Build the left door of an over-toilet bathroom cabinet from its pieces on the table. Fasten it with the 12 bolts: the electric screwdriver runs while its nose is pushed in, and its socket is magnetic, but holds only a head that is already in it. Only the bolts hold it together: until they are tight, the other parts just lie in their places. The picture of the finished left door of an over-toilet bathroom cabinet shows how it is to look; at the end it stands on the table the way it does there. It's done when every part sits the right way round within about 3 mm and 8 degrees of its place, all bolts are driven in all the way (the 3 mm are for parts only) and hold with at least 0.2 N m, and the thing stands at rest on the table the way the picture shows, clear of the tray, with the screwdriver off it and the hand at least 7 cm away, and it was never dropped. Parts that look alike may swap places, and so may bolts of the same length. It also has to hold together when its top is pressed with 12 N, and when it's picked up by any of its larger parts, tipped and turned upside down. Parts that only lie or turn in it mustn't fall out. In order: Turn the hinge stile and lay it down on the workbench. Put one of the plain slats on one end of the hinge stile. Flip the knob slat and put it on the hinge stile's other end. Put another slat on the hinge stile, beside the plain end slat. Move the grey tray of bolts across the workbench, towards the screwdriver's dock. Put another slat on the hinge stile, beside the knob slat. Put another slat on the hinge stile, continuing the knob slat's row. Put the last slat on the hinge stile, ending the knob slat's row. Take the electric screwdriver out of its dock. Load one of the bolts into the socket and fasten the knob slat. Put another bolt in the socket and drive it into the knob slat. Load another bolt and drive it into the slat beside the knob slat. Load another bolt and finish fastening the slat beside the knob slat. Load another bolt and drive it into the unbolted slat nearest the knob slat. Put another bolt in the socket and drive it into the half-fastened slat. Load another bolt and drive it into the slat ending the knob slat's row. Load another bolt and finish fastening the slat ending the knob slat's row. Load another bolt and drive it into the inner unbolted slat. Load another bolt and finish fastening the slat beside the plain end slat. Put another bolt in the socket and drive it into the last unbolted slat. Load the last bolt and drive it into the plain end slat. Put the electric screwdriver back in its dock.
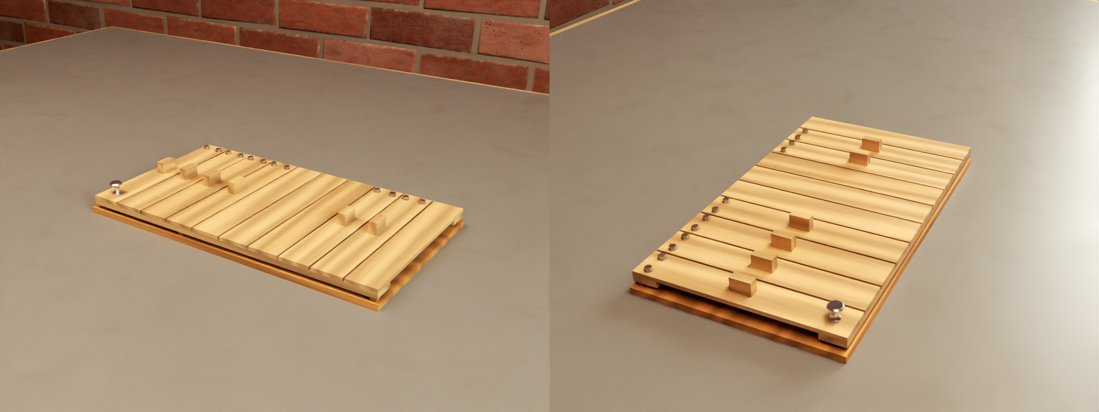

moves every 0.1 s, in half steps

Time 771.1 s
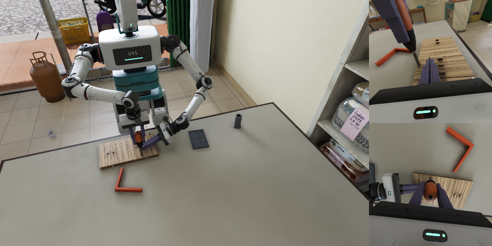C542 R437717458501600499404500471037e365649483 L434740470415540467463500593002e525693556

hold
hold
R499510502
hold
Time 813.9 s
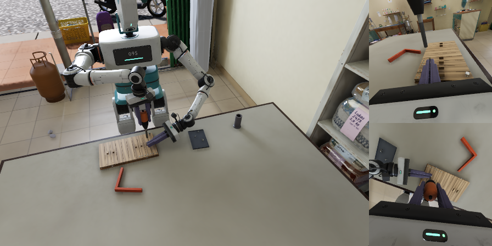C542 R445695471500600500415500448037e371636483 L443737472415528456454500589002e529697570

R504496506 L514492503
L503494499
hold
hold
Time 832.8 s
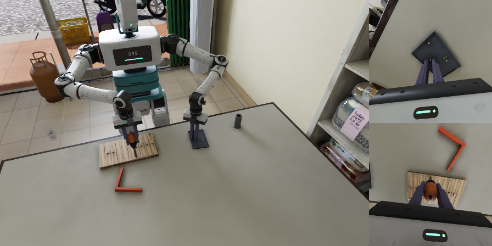C542 R429715456501600500404501471037e358647482 L508748496495599489593501463012e547665567

hold
hold
hold
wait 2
L501498503
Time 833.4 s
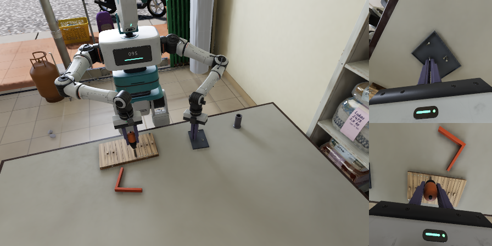C542 R429715456501600500404501471037e358647482 L508748496495599489593501462004e547665567

L502498505
L502500505503500499500
L503502508
L502500505503500499500
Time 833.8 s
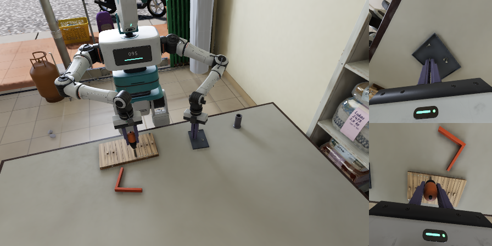C542 R429715456501600500404501471037e358647482 L509748497495599490593500462004e547665567

L502500505503500499500
L501500503503500499500
hold
L499502497
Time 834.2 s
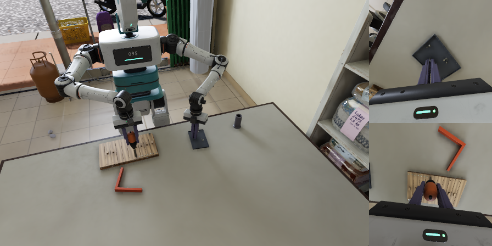C542 R429715456501600500404501471037e358647482 L509748497496600492593501463004e547665567

hold
L499502497
L500502500500500500495
hold
hold
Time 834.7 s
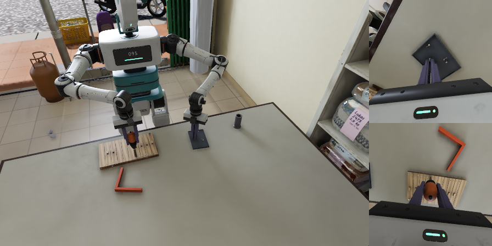C542 R429715456501600500404501471037e358647482 L509748497496600492593500463004e547665566

hold
hold
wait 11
R500500500 L500498500
R500502500 L500494500
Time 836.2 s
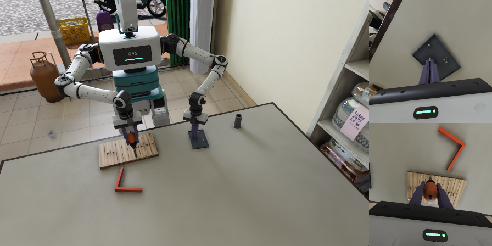C542 R429715456501600500404501471037e358647482 L509748497496600492593501462002e547665566

R500504500 L500484500
R502504501 L499472502
R500506500 L496466500499496502500
R500508500 L489464496500490506500
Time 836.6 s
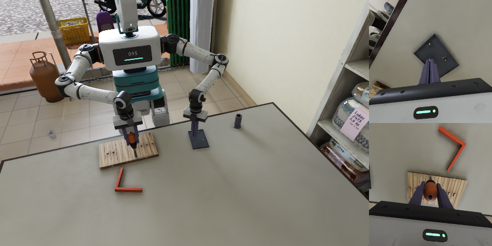C542 R429716456501600500404501471037e359647482 L508742497496600491593501464002e547663567

R500510500 L476468490500476515500
R500512500 L460476486501462524500
L442486483503448531500
L426490479506436539500
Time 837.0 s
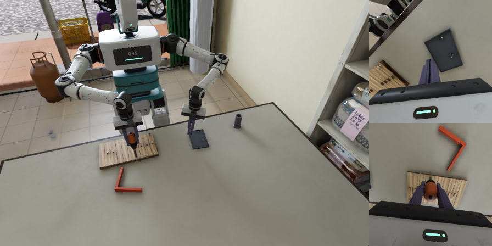C542 R429717456501600500404501471037e359647482 L501737495485598489598514485002e547664567

L422492475510432545500
R498510499 L422492473514432546500
L425492472518432546500
L427490473522434548500
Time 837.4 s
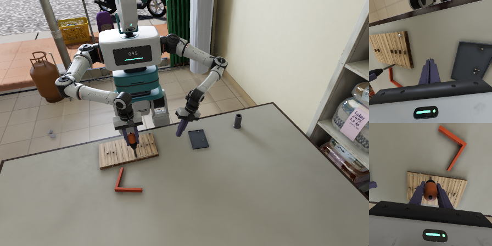C542 R429717456501600500404501471037e358648482 L483735489457589483578546542002e546669566

L427488473528438550500
L428488471531442551500
L428490469536446551500
L429490467539448552500e479530487
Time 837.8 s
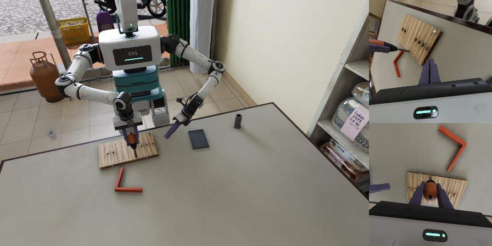C542 R429717456501600500404501471037e358648482 L468733484437575478537553577002e542676564

L429488467543452554500
L431488468546456553500
R500510500 L434492471545462548500
L437496475542468545500
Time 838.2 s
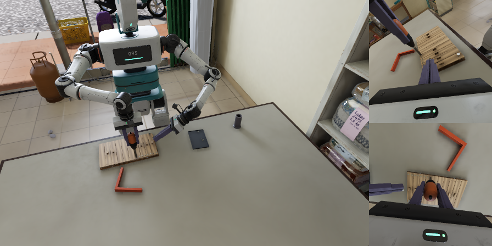C542 R429717456501600500404501471037e358647482 L453730477420554475489527596002e535683560

L439504476533476535500
R499510502 L439510474522486522500
L441516476511492511500
R500512500 L443520481505496504500
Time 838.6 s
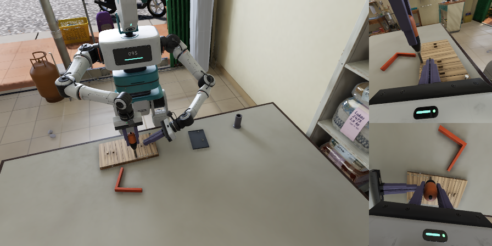C542 R429717456501600499404501471037e358647482 L437732471412540473470500596002e527691555

L449524486
L458528487
L470526490
L479522494
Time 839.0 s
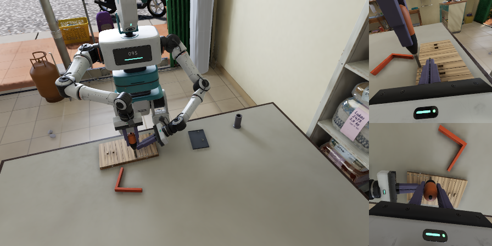C542 R429717456501600500404501471037e359648482 L428737468412540473470499595002e520694551

R498510499 L489516496
L497510497
R499510502 L501506496
hold
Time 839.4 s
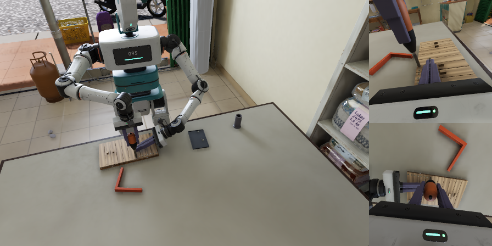C542 R429717456501600500404501471037e358648482 L427740467413540473470499595002e518695551

hold
R498510499
L500500500
hold
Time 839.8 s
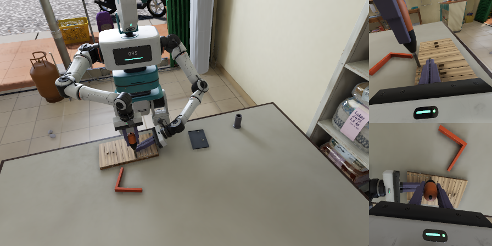C542 R429717456501600500404501471037e358648482 L427740467413540473470499595002e518695551

hold
hold
hold
hold
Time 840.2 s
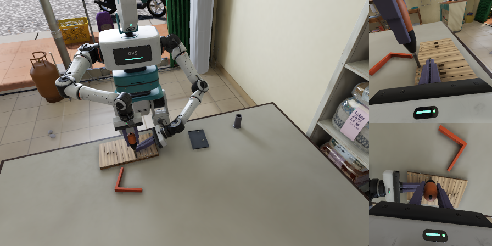C542 R429717456501600500404501471037e358648482 L427740467413540473470499595002e518695551

hold
hold
hold
L499504497
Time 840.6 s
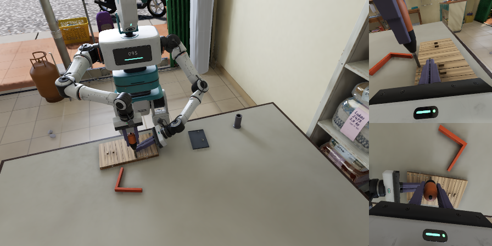C542 R429717456501600500404501471037e358648482 L427740467413540473470499595002e518695551

L499506497
L500508500
L500508500
L500506500
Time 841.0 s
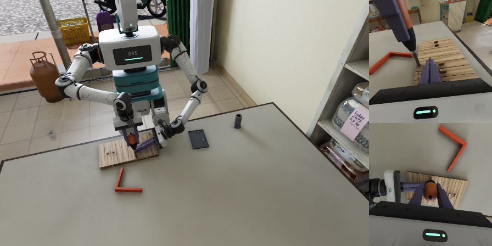C542 R429718456501600500404501471037e358648482 L426741467413540473470499595002e517696551

hold
hold
hold
hold
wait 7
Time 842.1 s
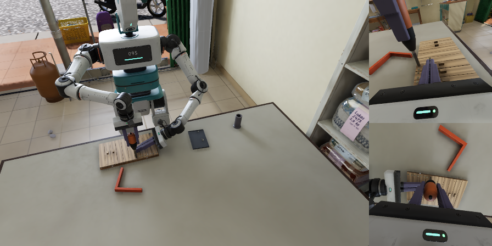C542 R429718456501600499404501471037e358648482 L426741467413540472470499595002e517696551

hold
hold
hold
hold
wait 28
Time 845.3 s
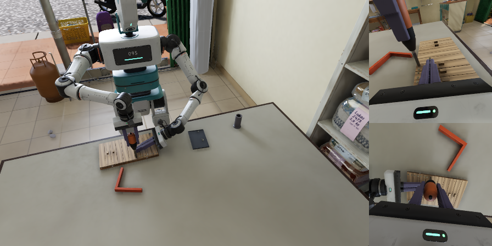C542 R429718456501600499404501471037e358648482 L426741467413540472470499595002e517696551

hold
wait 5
R498506499
R498500499
R498494499
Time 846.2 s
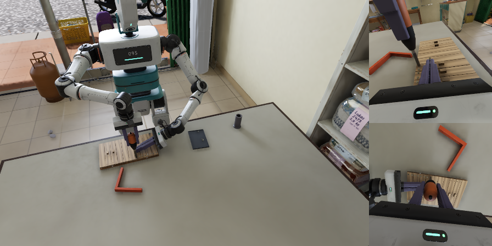C542 R429717456501600500404501471037e358648482 L426741467413540472470499595002e517696551

R500486500
R500472500
R502454501
R504444501
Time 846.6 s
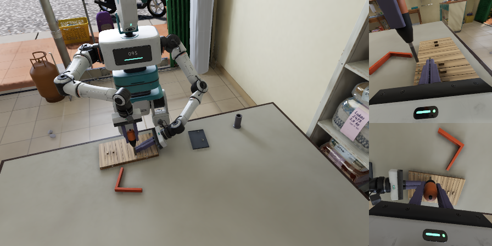C542 R429712456501600500404501471037e358645482 L426741467412540473470499595002e517696551

R512438509500496500500 L502498501
R522438522500490500500 L504492501500500500500
R537448536500482500500 L517484505499496504500
R551460550500474500500 L533478509495490507500
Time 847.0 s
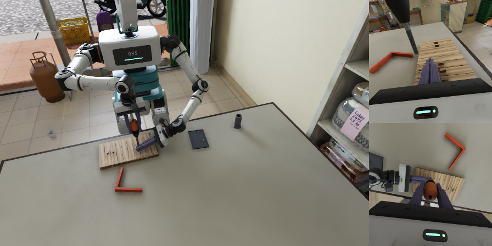C542 R435698462501600500408501462037e362639482 L429739468413539470467499595002e519696552

R554472554500474500500 L556482516493482512500
R551480550500478500500 L573486523493478519500
R537486536500484500500 L568488523493480517500
R523490522500492500500 L552486516495484513500
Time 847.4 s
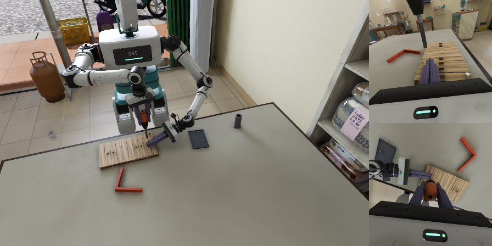C542 R445694472501600499415500448037e371636483 L443736472415528456454500589002e526698568

R511494511 L529490509497490507500
R505498504 L511494504
hold
hold
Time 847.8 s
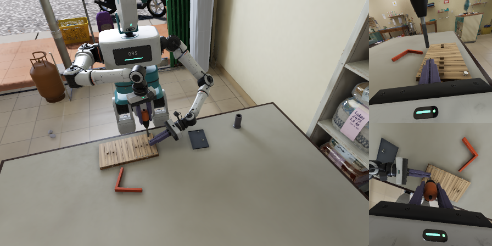C542 R446694472501600500415501448037e372636484 L446735473415525453451499587002e528699573

R500498500500498500500 L498500499
hold
hold
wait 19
R500500500
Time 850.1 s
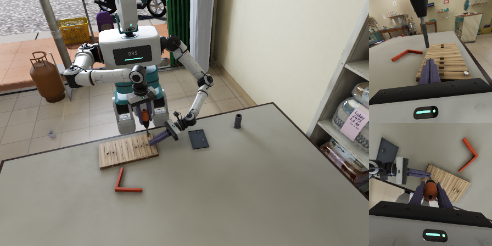C542 R446694472501600500415501447037e372636483 L446735473415525453451499587002e528699573

R500508500
R500516500
R498528499
R498536499
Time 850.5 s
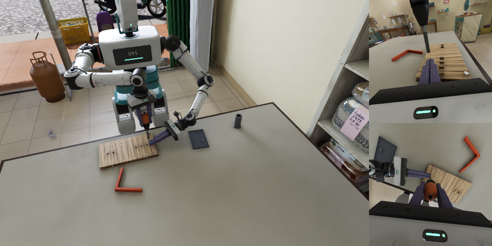C542 R446699472501600500415501447037e372638483 L446735473415525453451499587002e528699573

R498530499
R500520500
R501512503
R499506502
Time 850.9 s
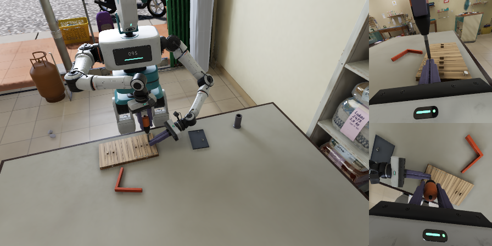C542 R446704472501600500415501447037e371641483 L446735473416526453451499587002e528699573

L500496500
hold
R500502500
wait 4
R497500501
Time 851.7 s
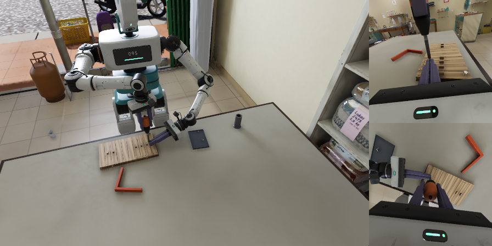C542 R446704472501600500415501447037e371641483 L446735473416526453451499587002e528699573

R496500499
R499500497
R503502499500506500500
R504502501500520500500 L500498500499500502500
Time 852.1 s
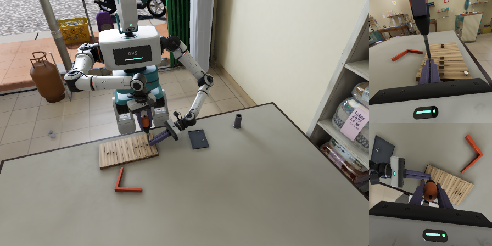C542 R446703472501600500414501449037e371641483 L446735473416526453451499587002e528699573

R503502503500530500500
R500502504500534500500
R499502504500534500500
R497500503501534498500
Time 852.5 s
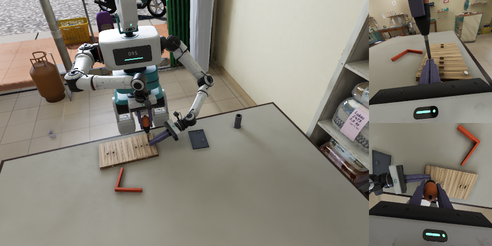C542 R446704472501600499404500471037e371641483 L446735473415526453451499587002e528699573

R497500501501534498500
R498502499500534500500
R501502498502534501500
R501500498502534501500
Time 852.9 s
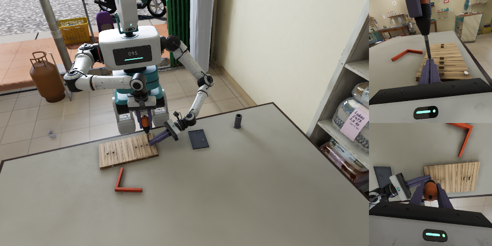C542 R445704472501600499400501497037e371641483 L446735473415526453451499587002e528699573

R501500498500534500500
R502500501500534500500
R501500503500534500500
R501498503500534500500
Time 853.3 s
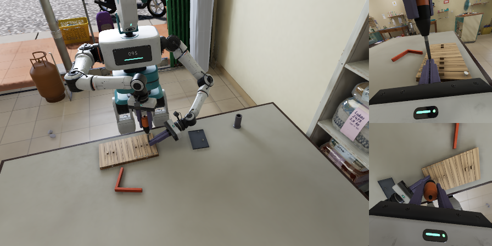C542 R445704472500600499403500524037e371641483 L446735473415525453451499587001e528699573

R499498502500534500500
R499498502500534500500
R500500500501534498500
R500500500501534498500
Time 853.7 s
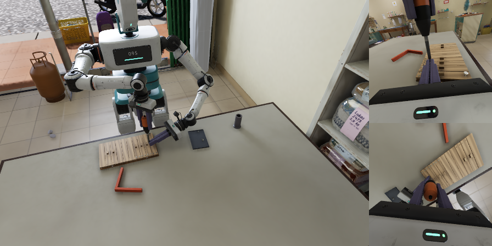C542 R445704472500600499412501548037e371641483 L446735473415525453451499587002e528699573

R500498500500528500500
R500498500500514500500
hold
hold
